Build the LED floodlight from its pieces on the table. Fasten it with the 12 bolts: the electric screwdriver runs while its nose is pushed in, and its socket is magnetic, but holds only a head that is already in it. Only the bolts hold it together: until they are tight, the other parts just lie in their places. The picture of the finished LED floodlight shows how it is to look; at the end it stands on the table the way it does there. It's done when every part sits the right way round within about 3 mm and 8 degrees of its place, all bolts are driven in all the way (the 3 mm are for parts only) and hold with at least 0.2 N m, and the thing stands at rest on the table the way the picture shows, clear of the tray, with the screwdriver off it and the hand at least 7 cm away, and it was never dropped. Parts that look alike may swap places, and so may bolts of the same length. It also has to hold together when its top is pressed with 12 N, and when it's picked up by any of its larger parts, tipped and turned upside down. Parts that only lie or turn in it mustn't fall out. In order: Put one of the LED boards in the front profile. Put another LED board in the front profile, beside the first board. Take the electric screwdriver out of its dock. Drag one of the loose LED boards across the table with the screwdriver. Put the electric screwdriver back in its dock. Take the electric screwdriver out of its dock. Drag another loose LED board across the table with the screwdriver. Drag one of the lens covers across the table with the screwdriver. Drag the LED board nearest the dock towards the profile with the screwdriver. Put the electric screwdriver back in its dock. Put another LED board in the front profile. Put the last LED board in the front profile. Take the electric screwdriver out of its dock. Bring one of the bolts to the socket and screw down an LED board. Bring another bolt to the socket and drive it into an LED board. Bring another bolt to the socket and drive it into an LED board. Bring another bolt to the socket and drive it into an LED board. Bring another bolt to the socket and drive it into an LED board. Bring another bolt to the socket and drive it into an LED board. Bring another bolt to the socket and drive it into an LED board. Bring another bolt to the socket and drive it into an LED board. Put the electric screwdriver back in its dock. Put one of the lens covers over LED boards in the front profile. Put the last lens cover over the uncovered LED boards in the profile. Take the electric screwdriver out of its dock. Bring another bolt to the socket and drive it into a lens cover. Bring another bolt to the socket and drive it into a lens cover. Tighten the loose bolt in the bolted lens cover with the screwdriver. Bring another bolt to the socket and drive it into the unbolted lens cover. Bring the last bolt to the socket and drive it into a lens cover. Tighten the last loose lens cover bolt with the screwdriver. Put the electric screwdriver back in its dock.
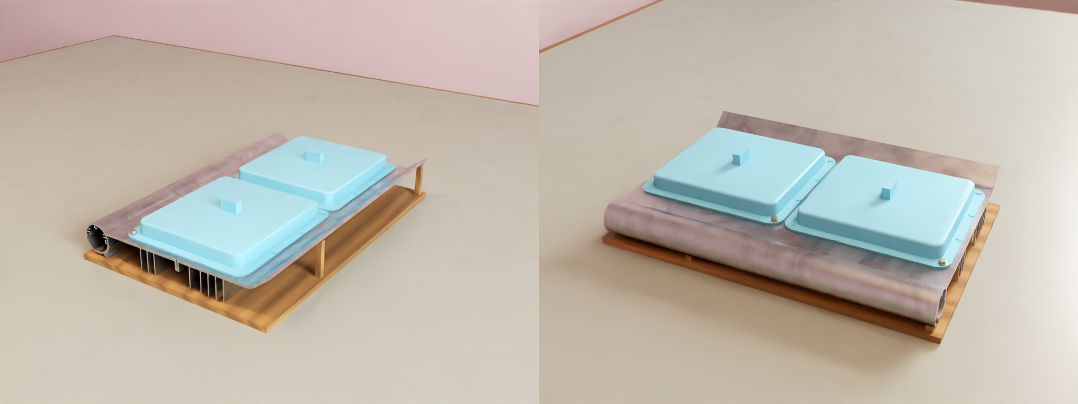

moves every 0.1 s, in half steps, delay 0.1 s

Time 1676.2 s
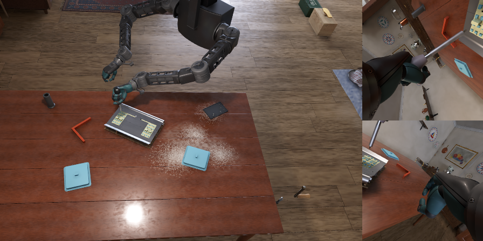C553 R407831566472591468440458432003t517534606i518560608m506544574r490540566e431779688 L434796491482506402598494482000t536437603i520465570m506467570r491469565e551759526

L509522488
L509536491
L503544496
L499542498
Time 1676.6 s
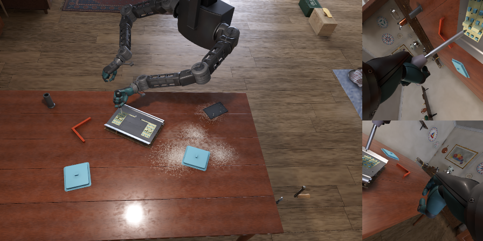C553 R407831566472591468440458432003t517534606i518560608m506544574r490540566e431779688 L436804489482506402598494482000t536437603i520465570m506467570r491469565e552763527

L497536499
L499520498
hold
hold
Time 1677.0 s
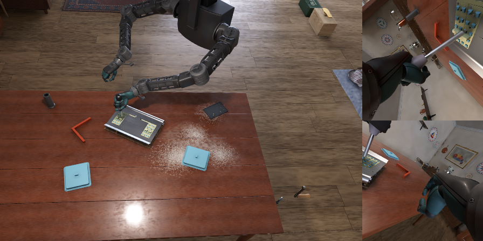C553 R407831566472591468440458432003t517534606i518560608m506544574r490540566e431779688 L435809489482506402598494482000t536437603i520465570m506467570r491469565e551766528

hold
Lr498488487
hold
hold
hold
Lr499488487
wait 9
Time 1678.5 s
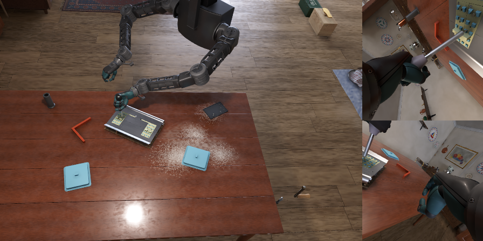C553 R407831566472591468440458432003t517534606i518560608m506544574r490540566e431779688 L435808489482506402598494482000t536437603i520465570m506467570r491469565e551766528

hold
hold
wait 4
L499500498500498500500
hold
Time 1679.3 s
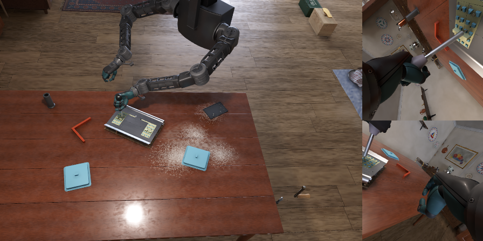C553 R407831566472591468440458432003t517534606i518560608m506544574r490540566e431779688 L435808489482506402598494482000t536437603i520465570m506467570r491469565e551766528

L498498501
hold
Lr500488487
hold
hold
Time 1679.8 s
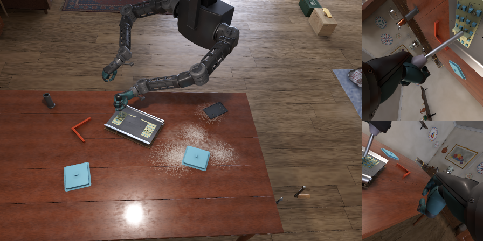C553 R407831566472591468440458432003t517534606i518560608m506544574r490540566e431779688 L435808489483505402598494482000t536437603i520465570m506467570r491469565e550766529

Lr499488487
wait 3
Lm500486491
hold
hold
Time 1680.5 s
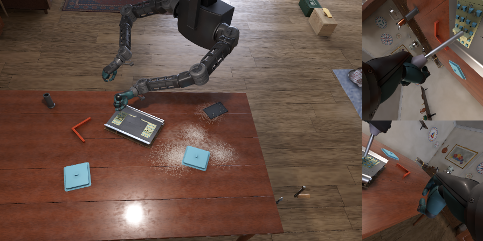C553 R407831566472591468440458432003t517534606i518560608m506544574r490540566e431779688 L435808489483505402598494482000t536437603i520465570m506466570r491469565e550766529

L500502500
L501506502
L499508503503500501500
L501506502r498488487
L500504500
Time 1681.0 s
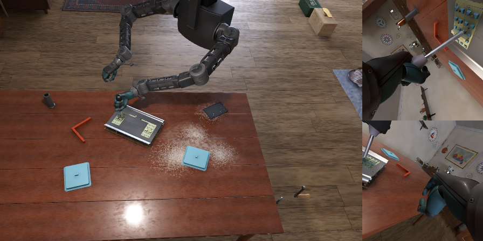C553 R407831566472591468440458432003t517534606i518560608m506544574r490540566e431779688 L435810489483506402598495482000t536437603i520465570m506466570r491469565e550767529

Lm499486490
L500502500
hold
L500502500r499488487
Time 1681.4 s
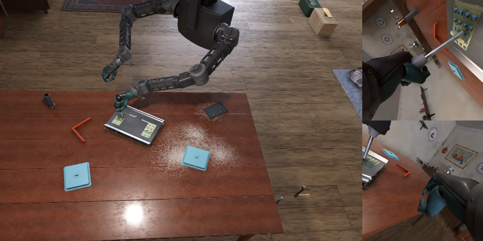C553 R407831566472591468440458432003t517534606i518560608m506544574r490540566e431779688 L435811489483506402598495482000t536437603i520465570m505466570r491469565e550768529

hold
L500502500m500486490
L500504500
L500500500
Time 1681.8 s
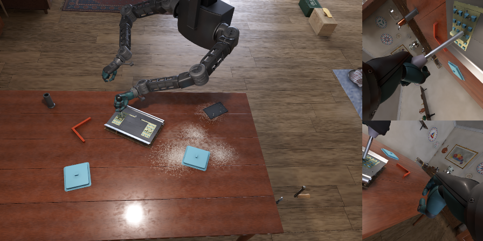C553 R407831566472591468440458432003t517534606i518560608m506544574r490540566e431779688 L435811489483506402598495482000t536437603i520465570m505467570r491469565e550768529

hold
hold
hold
hold
hold
hold
hold
hold
Lr500488487
hold
hold
Lm500486490
hold
hold
hold
Lr499488486
hold
hold
hold
hold
hold
Lr498488487
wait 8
Lr499488487
hold
hold
hold
hold
hold
hold
Lr500488486
hold
hold
hold
hold
L502502499
L501502497r499488487
L503502496
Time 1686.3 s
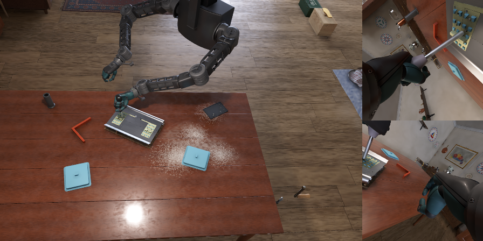C553 R407831566472591468440458432003t517534606i518560608m506544574r490540566e431779688 L436811489483506402598495482000t536437603i520465570m506467570r491469565e551768529

hold
L505502497
hold
hold
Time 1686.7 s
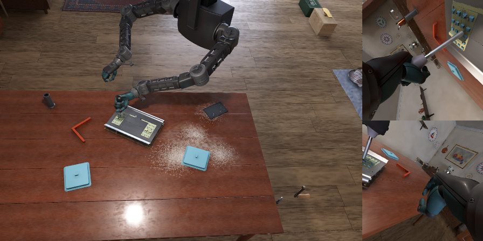C553 R407831566472591468440458432003t517534606i518560608m506544574r490540566e431779688 L436811489483507402598495482000t536437603i520465570m506467570r491469565e551768529

hold
Lr498488487
L500498500m500487489
L498498501
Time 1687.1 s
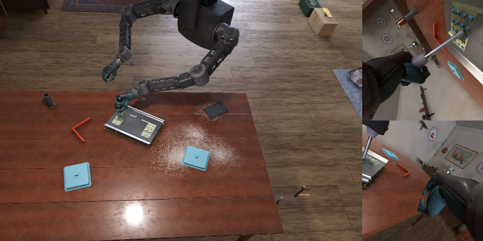C553 R407831566472591468440458432003t517534606i518560608m506544574r490540566e431779688 L436811489483506402598495483000t536437603i520465570m506467570r491469565e551768529

L496498502
hold
L499498503m500486490
Lr499488487
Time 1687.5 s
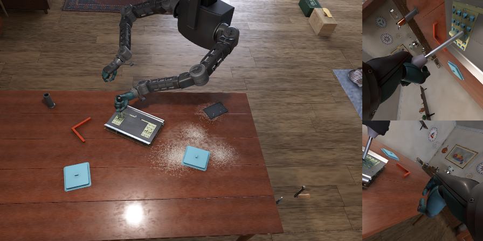C553 R407831566472591468440458432003t517534606i518560608m506544574r490540566e431779688 L436811489483506402598495483000t536437603i520465570m506467570r491469565e551768529

hold
hold
hold
hold
hold
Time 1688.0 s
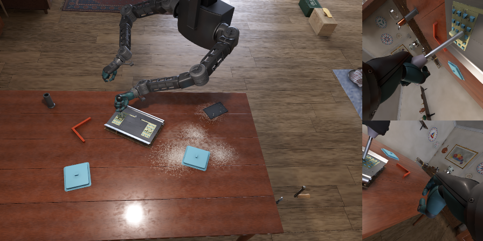C553 R407831566472591468440458432003t517534606i518560608m506544574r490540566e431779688 L436811489483506402598495483000t536437603i520465570m506467570r491469565e551768529

hold
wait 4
L500500500
Lm499486490
L500502500
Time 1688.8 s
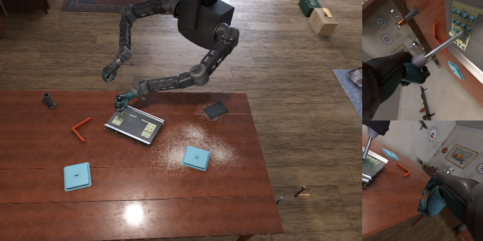C553 R407831566472591468440458432003t517534606i518560608m506544574r490540566e431779688 L436811489483506402598495482000t536437603i520465570m506467570r491469565e551768529

L499502498
L499504498
L500502500
hold
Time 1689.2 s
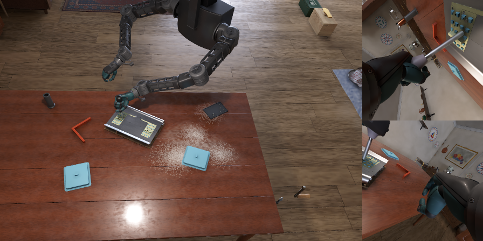C553 R407831566472591468440458432003t517534606i518560608m506544574r490540566e431779688 L436812489483506402598495482000t536437603i520465570m505467570r491469565e551769529

L500500500
L500502500
L500502500m500486490
hold
L500498500
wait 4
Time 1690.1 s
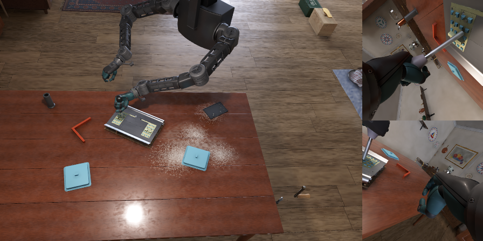C553 R407831566472591468440458432003t517534606i518560608m506544574r490540566e431779688 L436812489483506402598495482000t536437603i520465570m505467570r492469565e551769529

hold
hold
hold
Lr500488487
hold
hold
L500500500r499488487
hold
hold
hold
hold
hold
hold
hold
hold
Lm500486491r498488487
hold
hold
hold
hold
Lm500486490
hold
hold
Lr499488487
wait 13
L497502504
L496504505
hold
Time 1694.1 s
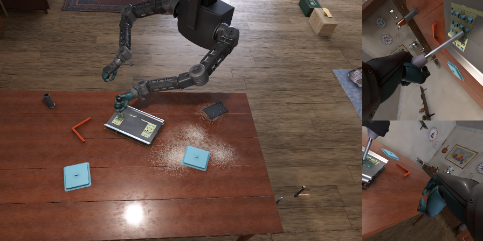C553 R407831566472591468440458432003t517534606i518560608m506544574r490540566e431779688 L435812489483506402598495482000t536437603i520465570m506467570r491469565e550769530

L498504501r500488487
L499504498
L501504497
L503504496
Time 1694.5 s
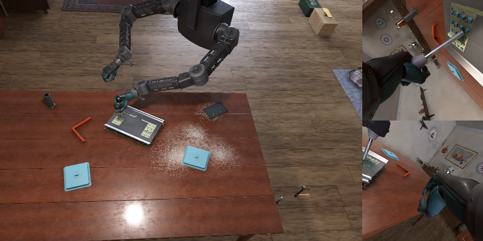C553 R407831566472591468440458432003t517534606i518560608m506544574r490540566e431779688 L435812489483507402598494482000t536437603i520465570m506467570r491469565e550769530

L505504497
L507502501m499486490r499488487
L507502505
L506504506
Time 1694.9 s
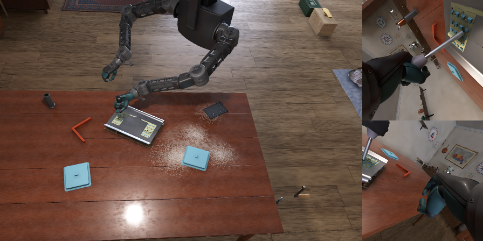C553 R407831566472591468440458432003t517534606i518560608m506544574r490540566e431779688 L436812489483507402598495482000t536437603i520465570m505466570r491469565e551769529

L501504506
hold
L498504501
L498506501
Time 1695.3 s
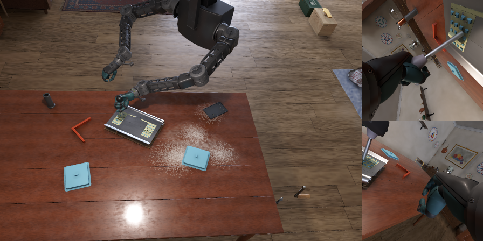C553 R407831566472591468440458432003t517534606i518560608m506544574r490540566e431779688 L436812489483506402598495483000t536437603i520465570m505466570r491469565e551769529

L499508503
L501508502
L501508502m500486490
L501510502
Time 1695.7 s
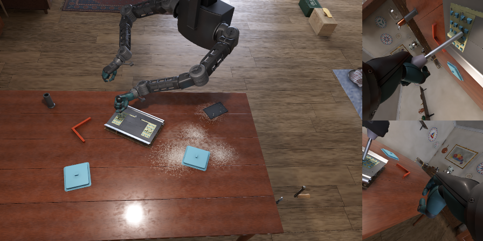C553 R407831566472591468440458432003t517534606i518560608m506544574r490540566e431779688 L436813489483507402598495482000t536437603i520465570m505467570r491469565e551769529

L504510503
Lr498488487
hold
L502508504
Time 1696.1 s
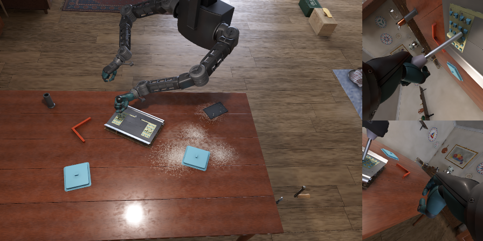C553 R406831566472591468440458432003t517534606i518560608m506544574r490540566e431779688 L436813489483507402598495482000t536437603i520465570m505467570r491469565e551769529

Lr499488487
L502508504
Lm500487490
hold
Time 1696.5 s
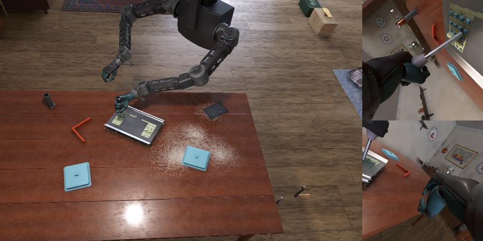C553 R407831566472591468440458432003t517534606i518560608m506544574r490540566e431779688 L436813489483507402598495483000t536437603i520465570m505467570r491469565e551770530

hold
hold
hold
L502508504
